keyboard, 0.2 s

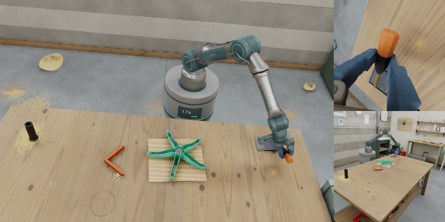R 665 1223 955, 39 92 -2, -91 38 -14, 31. Base. Camera 1283, 4 70 71, 100 -6 0

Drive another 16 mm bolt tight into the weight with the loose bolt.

> d3 r3 q1 x9
